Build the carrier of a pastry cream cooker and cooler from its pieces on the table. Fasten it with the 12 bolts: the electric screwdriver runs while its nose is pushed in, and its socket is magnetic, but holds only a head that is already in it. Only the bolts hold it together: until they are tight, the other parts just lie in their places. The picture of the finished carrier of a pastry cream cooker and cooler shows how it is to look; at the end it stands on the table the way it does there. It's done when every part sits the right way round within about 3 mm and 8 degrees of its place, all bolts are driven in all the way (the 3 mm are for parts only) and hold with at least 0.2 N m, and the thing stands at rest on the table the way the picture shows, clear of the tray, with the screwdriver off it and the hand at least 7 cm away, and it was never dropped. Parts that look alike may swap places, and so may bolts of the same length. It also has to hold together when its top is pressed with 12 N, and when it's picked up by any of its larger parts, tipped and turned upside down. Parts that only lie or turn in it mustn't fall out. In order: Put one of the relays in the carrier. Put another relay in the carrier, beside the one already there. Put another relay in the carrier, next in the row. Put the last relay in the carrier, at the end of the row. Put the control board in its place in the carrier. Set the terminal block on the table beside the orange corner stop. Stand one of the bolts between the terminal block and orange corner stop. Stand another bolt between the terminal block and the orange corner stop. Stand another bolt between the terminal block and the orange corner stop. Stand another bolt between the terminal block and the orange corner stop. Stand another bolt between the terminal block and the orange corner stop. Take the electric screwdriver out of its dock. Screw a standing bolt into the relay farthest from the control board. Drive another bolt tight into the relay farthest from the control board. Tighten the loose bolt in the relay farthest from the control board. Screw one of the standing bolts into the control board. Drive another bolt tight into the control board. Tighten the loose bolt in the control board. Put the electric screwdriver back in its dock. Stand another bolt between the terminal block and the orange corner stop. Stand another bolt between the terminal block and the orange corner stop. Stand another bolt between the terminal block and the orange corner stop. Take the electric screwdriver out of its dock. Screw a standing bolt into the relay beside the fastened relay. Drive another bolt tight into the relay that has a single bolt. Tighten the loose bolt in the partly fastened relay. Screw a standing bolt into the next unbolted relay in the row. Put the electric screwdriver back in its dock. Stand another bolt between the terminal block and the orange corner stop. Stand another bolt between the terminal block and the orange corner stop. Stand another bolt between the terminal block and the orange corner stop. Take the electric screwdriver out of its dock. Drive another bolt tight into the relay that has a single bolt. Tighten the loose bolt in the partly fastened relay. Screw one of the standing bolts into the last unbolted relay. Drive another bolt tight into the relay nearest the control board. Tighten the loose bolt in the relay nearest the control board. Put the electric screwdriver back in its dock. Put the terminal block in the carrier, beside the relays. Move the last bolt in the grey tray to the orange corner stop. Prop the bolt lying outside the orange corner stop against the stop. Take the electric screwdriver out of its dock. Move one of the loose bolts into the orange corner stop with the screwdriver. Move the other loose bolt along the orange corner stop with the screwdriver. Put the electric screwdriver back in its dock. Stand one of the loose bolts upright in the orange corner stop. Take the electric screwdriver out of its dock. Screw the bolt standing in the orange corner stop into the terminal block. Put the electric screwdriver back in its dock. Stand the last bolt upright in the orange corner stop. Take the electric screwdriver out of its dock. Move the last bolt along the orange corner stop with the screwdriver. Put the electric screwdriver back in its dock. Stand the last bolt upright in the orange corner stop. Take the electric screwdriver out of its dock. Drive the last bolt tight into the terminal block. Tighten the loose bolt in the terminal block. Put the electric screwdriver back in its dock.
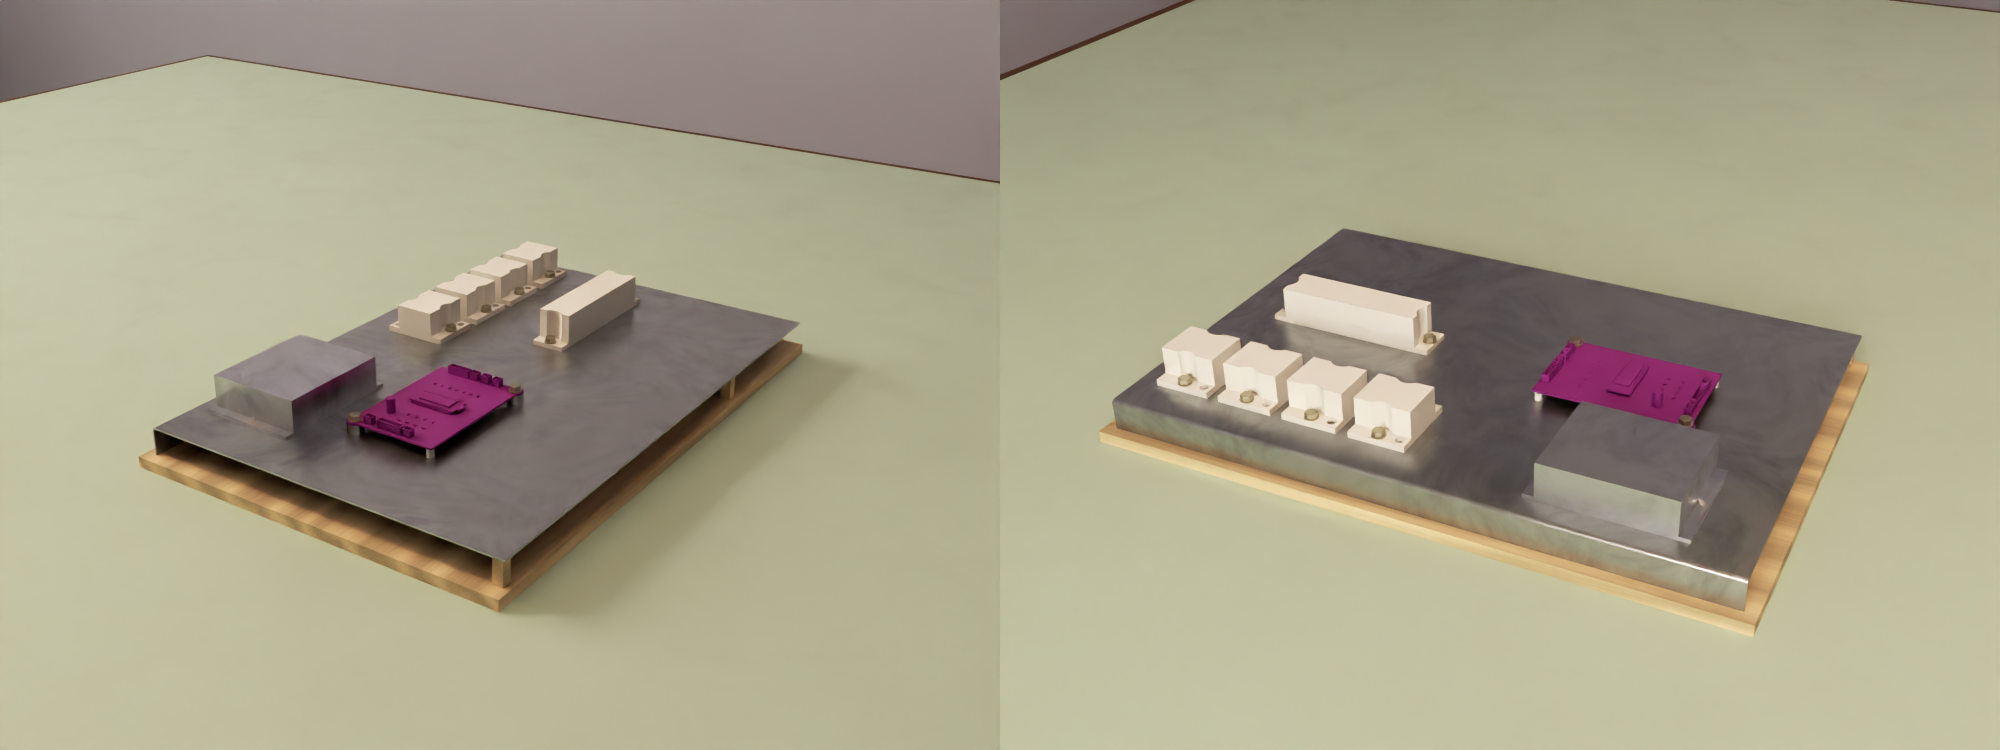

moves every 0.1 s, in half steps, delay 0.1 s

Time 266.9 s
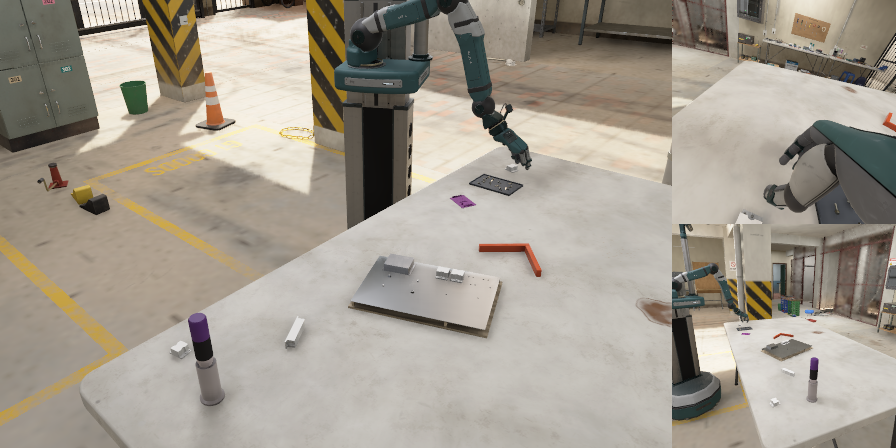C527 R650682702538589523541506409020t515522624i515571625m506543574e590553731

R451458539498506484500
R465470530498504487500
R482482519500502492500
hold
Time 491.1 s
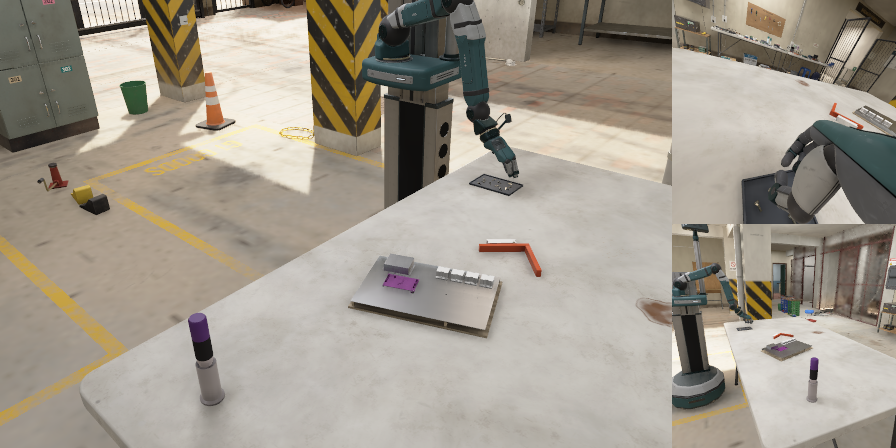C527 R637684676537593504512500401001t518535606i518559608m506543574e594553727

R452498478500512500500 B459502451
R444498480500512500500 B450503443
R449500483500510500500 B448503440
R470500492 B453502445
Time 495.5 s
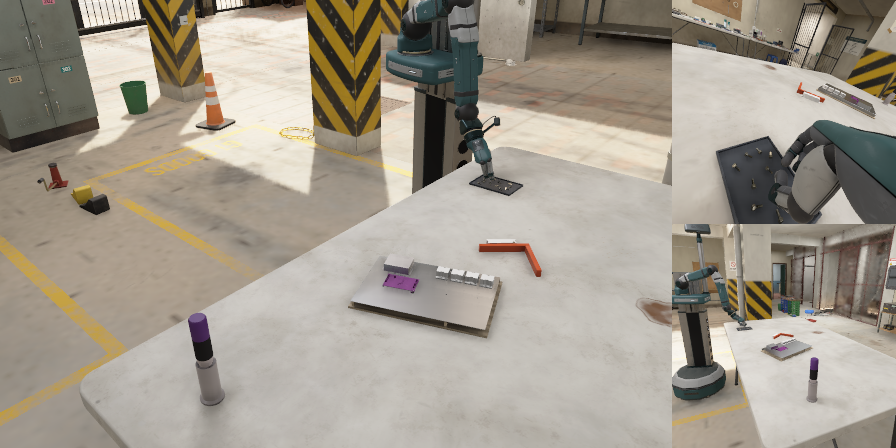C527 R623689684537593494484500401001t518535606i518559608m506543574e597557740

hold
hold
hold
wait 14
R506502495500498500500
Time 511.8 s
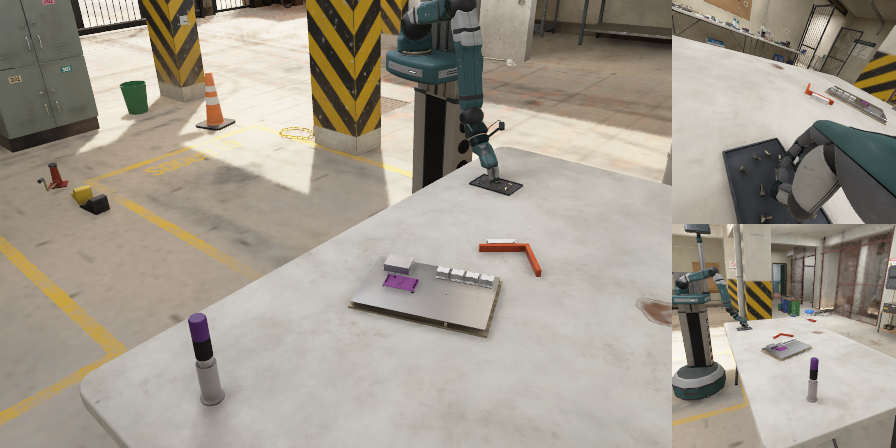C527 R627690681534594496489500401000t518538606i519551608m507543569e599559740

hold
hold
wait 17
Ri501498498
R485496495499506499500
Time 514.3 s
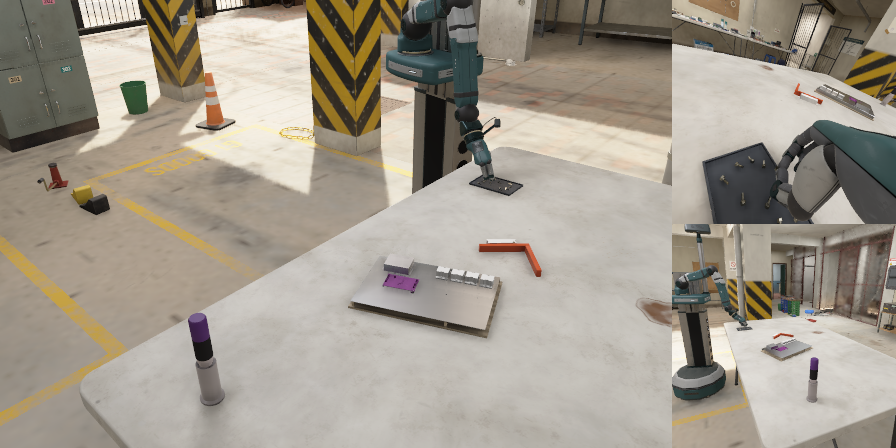C527 R618686677538592491478499402000t518538606i520551608m507543568e592556739

R413478469496530487500
R417480471495528489500
R424482475495526489500
R441484481497520491500
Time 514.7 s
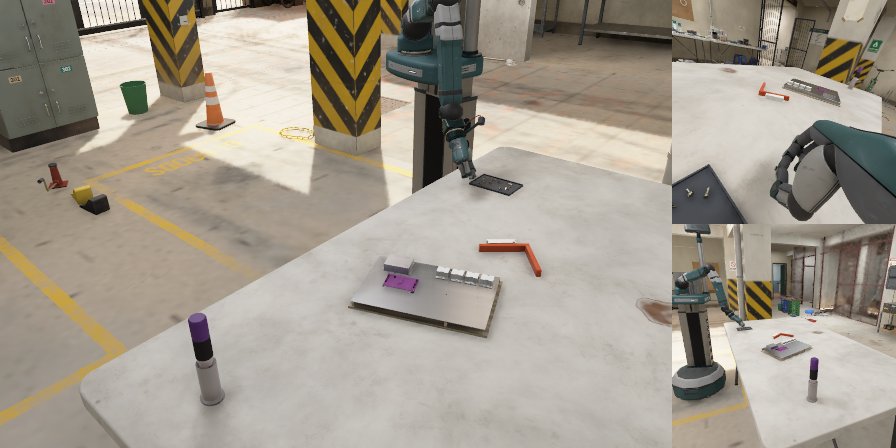C527 R601682670543588479457500410000t518538606i520551608m507543568e583554738

R457488486497514494500
R472492491497508497500
hold
hold
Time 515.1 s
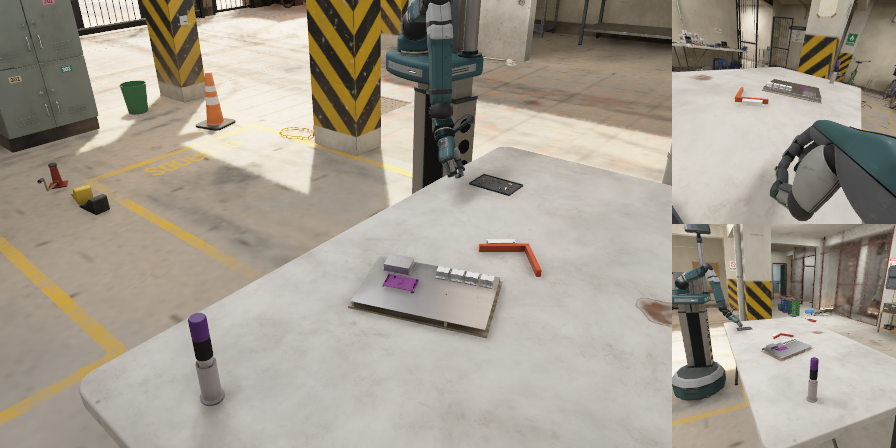C527 R593679668545585473449500414000t518538606i520551608m507543568e579554738

R499500501
hold
hold
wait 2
R503500500 B504500505
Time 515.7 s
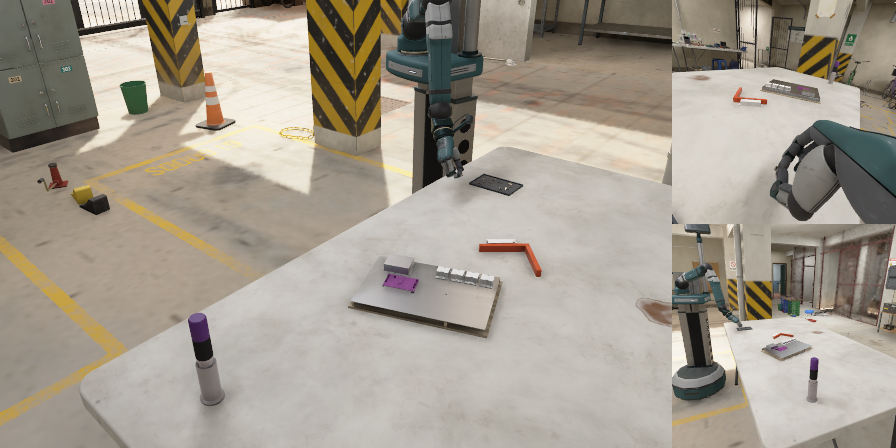C527 R593680668545585473449500414000t518538606i520551608m507543568e579554738

R514500500500498500500 B512500514
R528500501500494500500 B522500523
R535500504500494500500 B531501530
R535500504500494500500 B539501538
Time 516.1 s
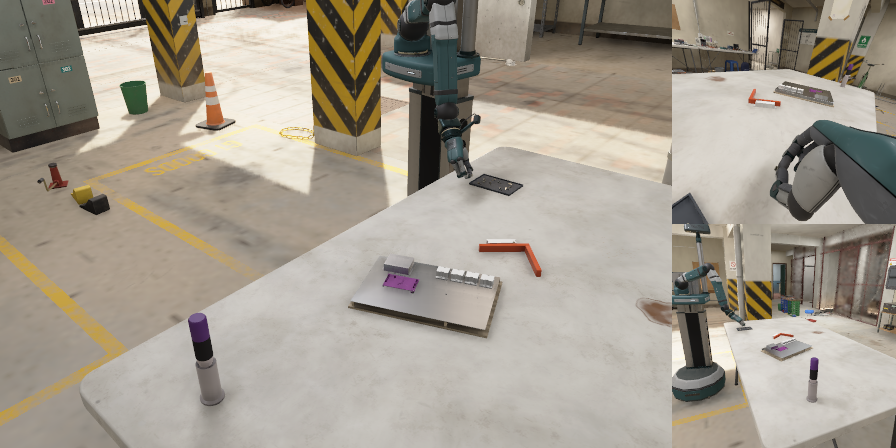C527 R602679665547585478458500409000t518538606i520551608m507543568e581554735

R536500507500492500500 B547501547
R537500510500492500500 B553502555
R539500515502492499500 B558502565
R538500517502492499500i500498499 B562503569
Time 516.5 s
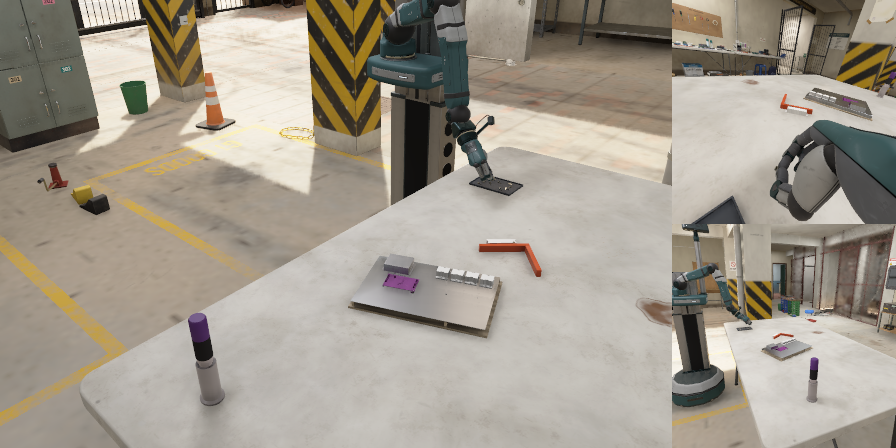C527 R621679660551585491482500402000t518538606i520551608m507543568e584554722

R531500515500494500500 B565503574
R524500513500494500500 B567504577
R517500510 B566504579
R513500506 B565504576
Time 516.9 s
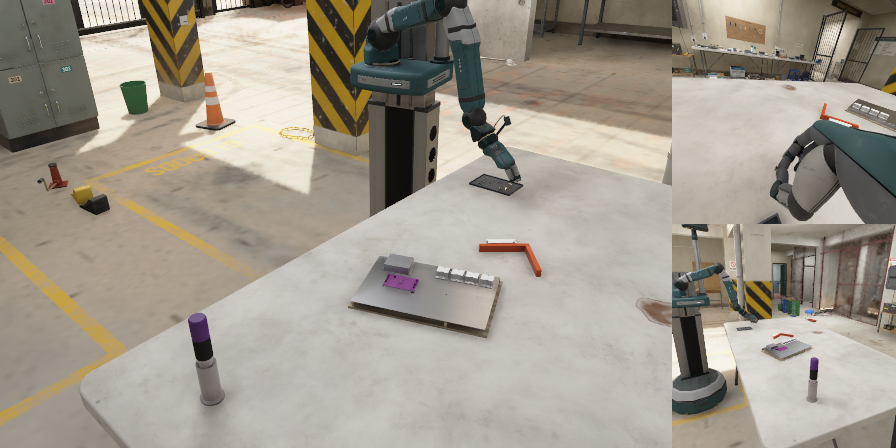C527 R640679658552585505509500400000t518538606i520551608m507543568e587554708

R505500503 B563504573
R495500495 B559504570
R490500489500502500500 B553503563
R488500483500504500500 B547503555
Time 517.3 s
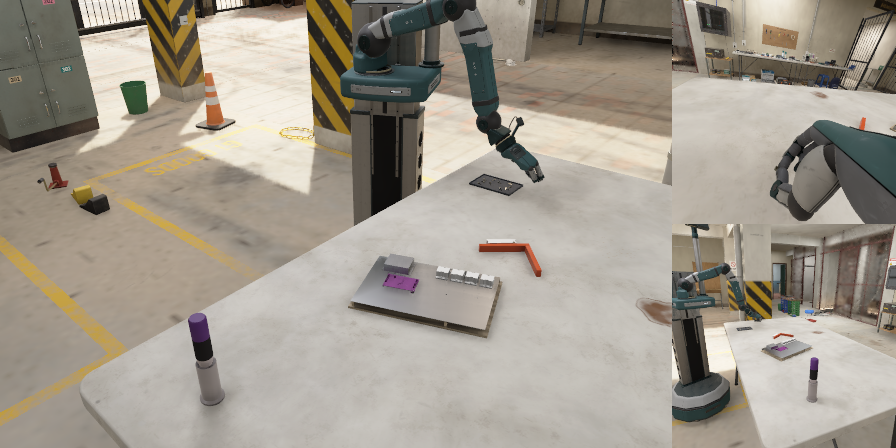C527 R652679657550585515528500404000t518538606i520551608m507543568e590554698

R483500475500506498500 B540502547
R478500470500508500500 B532501537
R473500467500508500500 B524501527
R472498464500508500500 B514501517
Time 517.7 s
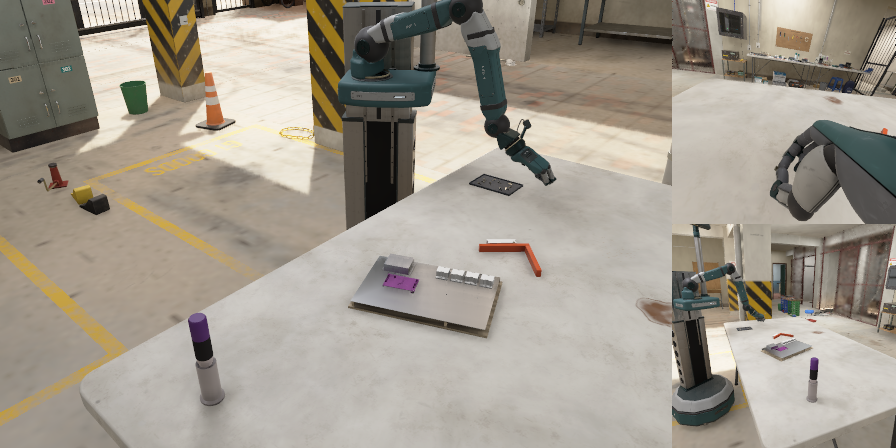C527 R657680651549585519536500407000t518538606i520551608m507543568e592554685

R471498460500510500500 B507501506
R471498464498508500500 B511501502
R476500472498506500500 B525501501
R486502479500504500500 B539500498
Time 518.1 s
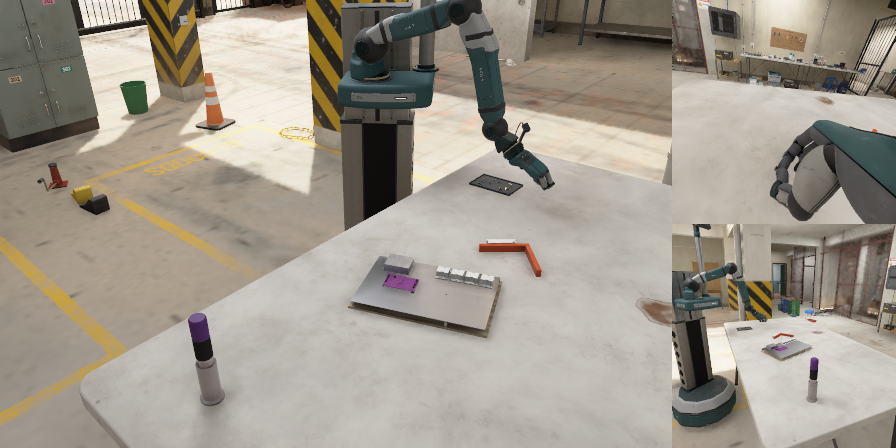C527 R652679640549585516532499405000t518538606i520551608m507543568e589554675

R488502481502504500500 B544500495
R491500489t501502500 B539500496
R496498500 B526500496
hold
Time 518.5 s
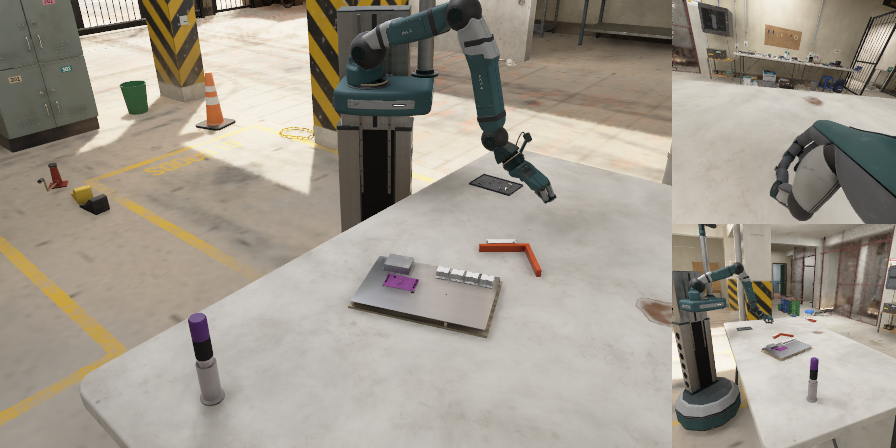C527 R647680620550585516530500404000t518539606i520551608m507543568e585554658

hold
R502498506
R506500506500498500500
R506500504
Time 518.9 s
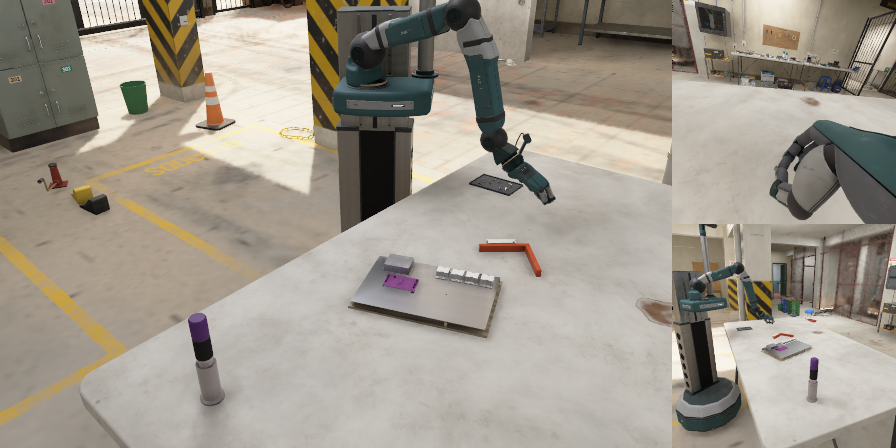C527 R646679620550585515529500404000t518539607i520551608m507543568e585554658

hold
R500500502
R498500500
R498500498
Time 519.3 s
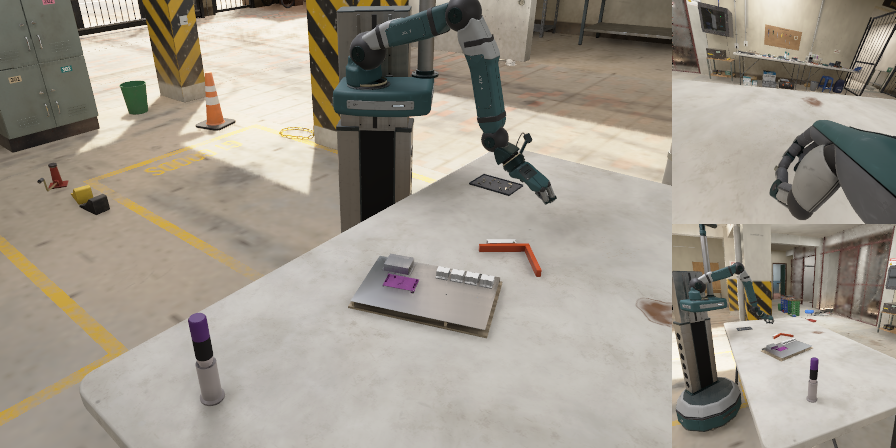C527 R647680621550585516530500405000t518539607i520551608m507543568e585554658

hold
hold
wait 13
R487502489500504500500
R470504473500508500500
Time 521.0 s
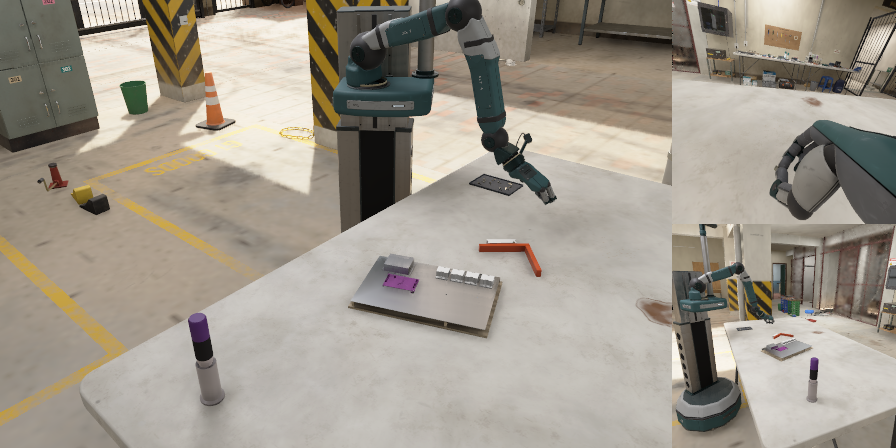C527 R646680620550585515529500404000t518539607i520551608m507543568e585554658

R454508454500512500500
R443512439500516500500
R435512432500518500500
R431512432500518502500
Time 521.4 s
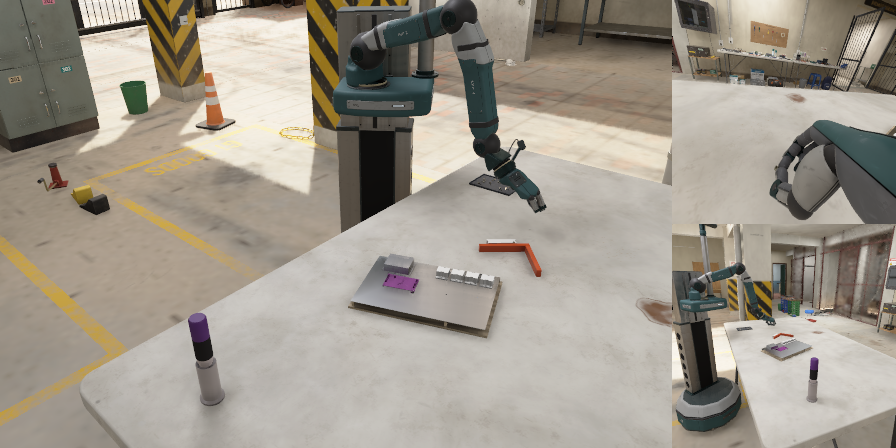C527 R636682610551585511520500402000t518539607i520551608m507543568e581555653

R429512432498518502500
R427512430498518500500
R427512432500518500500
R427512436500518502500
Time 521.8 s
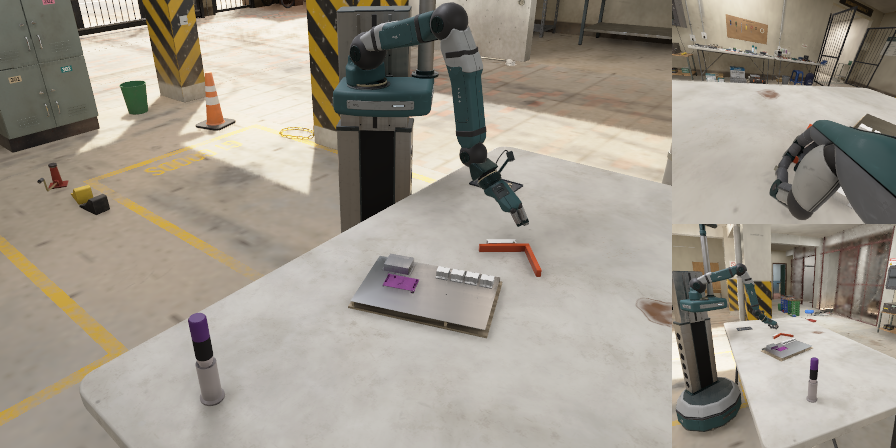C527 R620685593552586502505500400000t518539607i520551608m507543568e572558643

R436514443500514502500t500501499
R452518454498512500500
R468522469498508500500
R485522485
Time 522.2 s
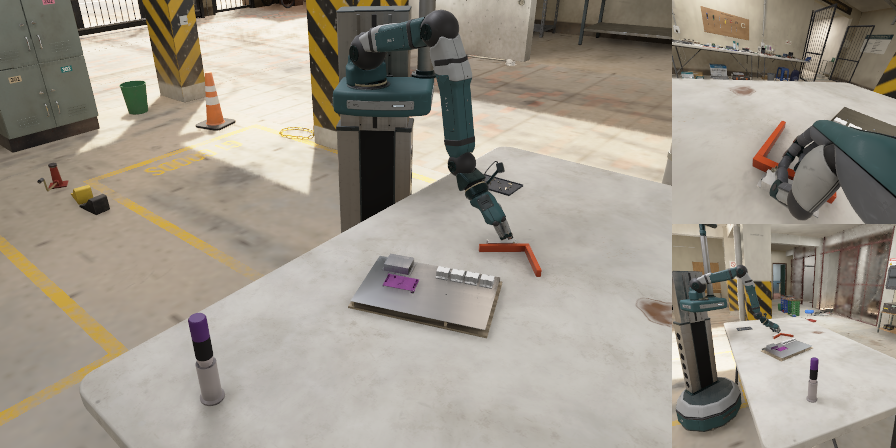C527 R610688584551586498496500400000t518538606i520551608m507543568e567560638

R496516496t500502499
hold
R498500500
hold
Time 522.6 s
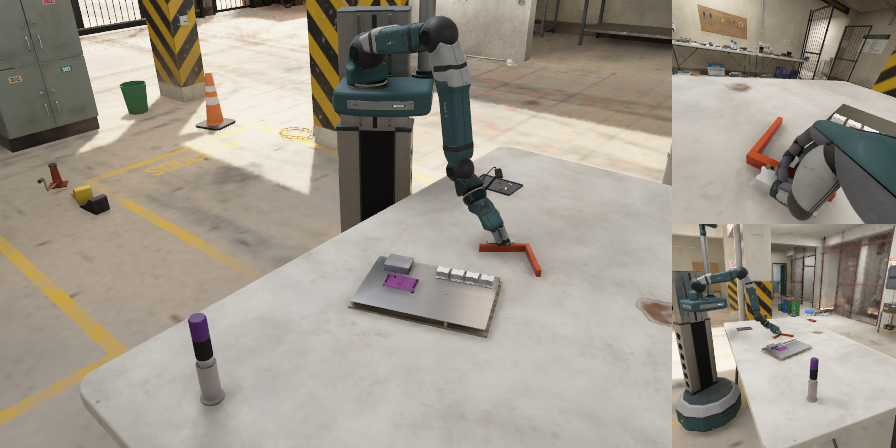C527 R609691583551586497496499400000t518538606i520551608m507543568e566564637

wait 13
R500502498
R500504496
hold
hold
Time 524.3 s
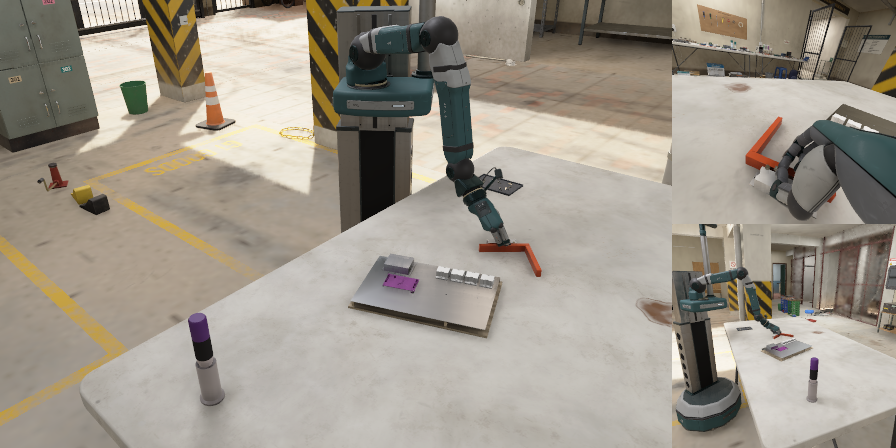C527 R609691583551586497496499400000t518538606i520551608m507543568e566564636

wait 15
R500502498
hold
R498502498
hold
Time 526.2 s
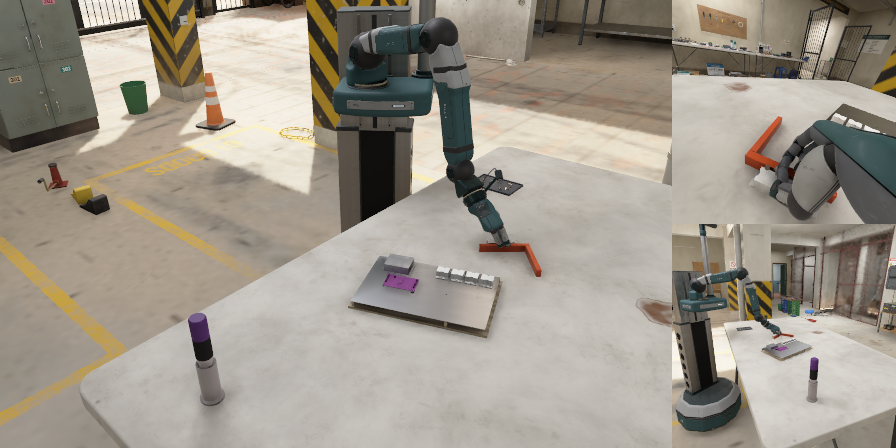C527 R609691582551586497496499400000t518538606i520551608m507543568e566565636

R500500500
hold
hold
hold
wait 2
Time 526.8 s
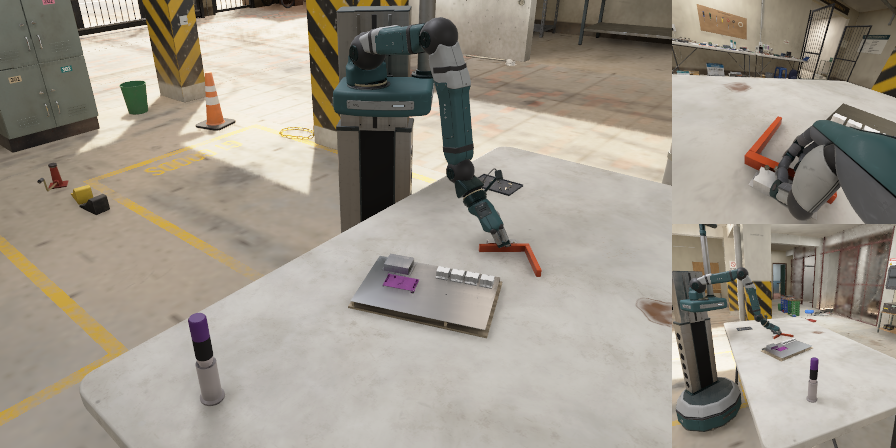C527 R609691582551586497496499400000t518538606i520551608m507543568e566565636

hold
hold
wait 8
Rt500501499
Rt500501500i500499500
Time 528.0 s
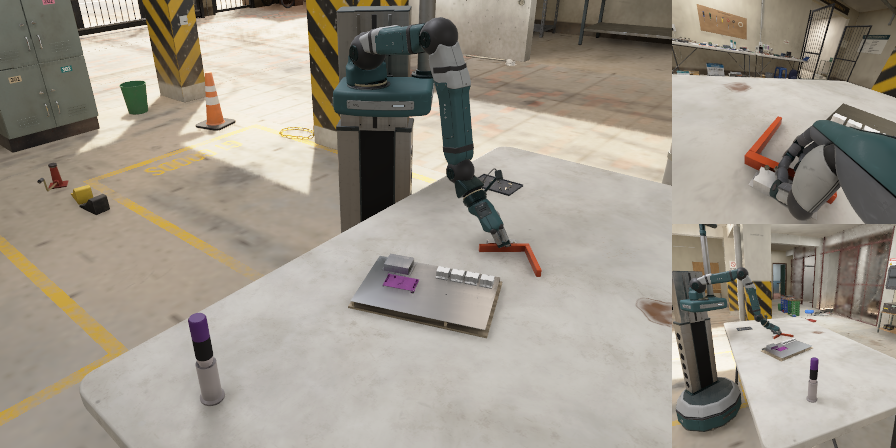C527 R609691582551586497496499400000t518538606i520551608m507543568e566565636

Rt500499500i500501500
Rt500497500i500503500
Rt500496500i500504500
Rt500499500
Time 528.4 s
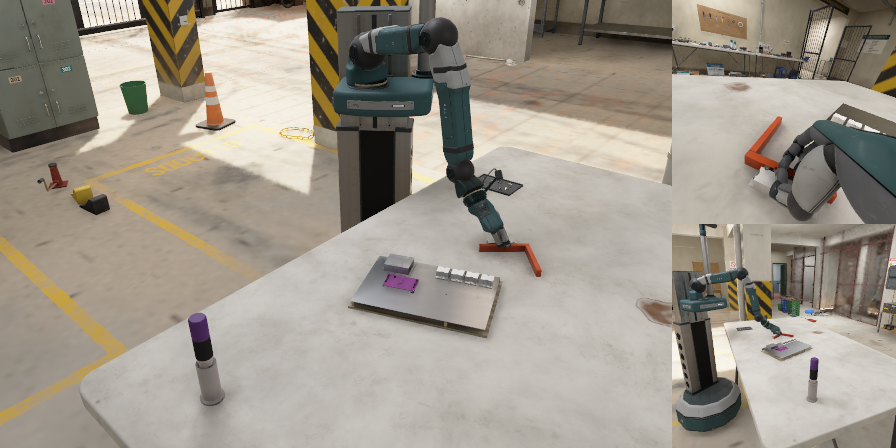C527 R609692582551586497496499400000t518536606i520553608m507543568e566565636

Rt500501500
hold
hold
hold
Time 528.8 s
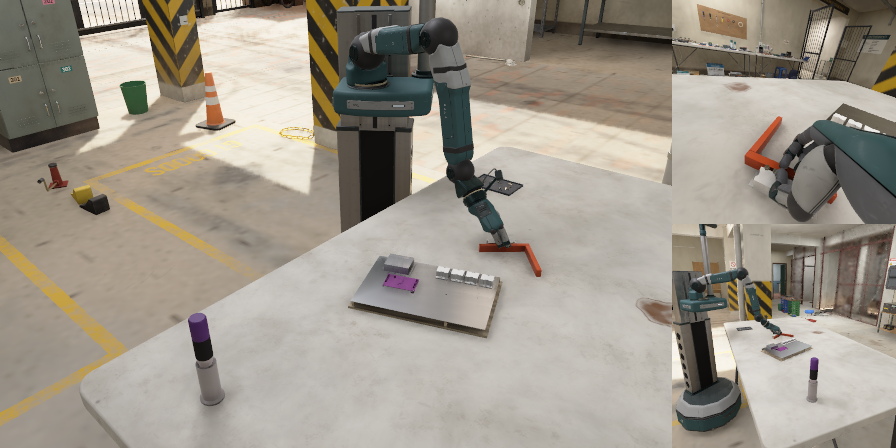C527 R609691582551586497496499400000t518537606i520555608m507543568e566565636

Rt500498500i499504500
Rt500494501i498510500m500500503
Ri498511500m500500504
Rt500496500i498509500m499500505
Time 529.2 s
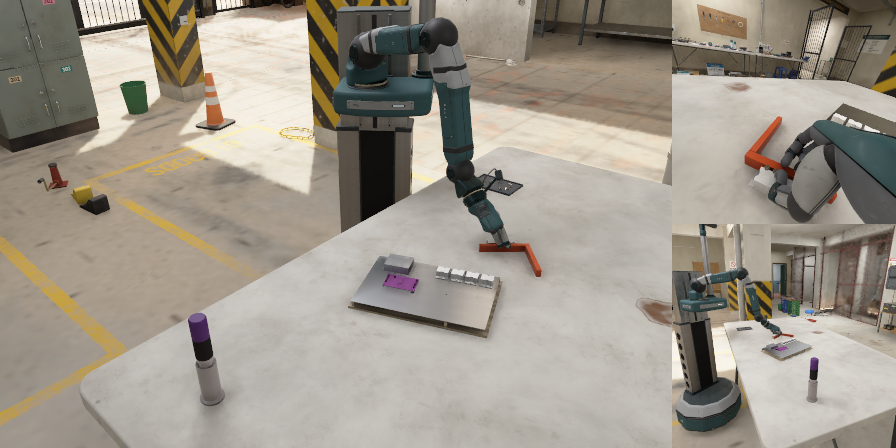C527 R609691582551586497496499400003t518534607i518560608m507543570e566565636

Rt499498500i498505500
Ri500499500
Rt499499500i500497500
R498490504i500496500
R495480510i500497500
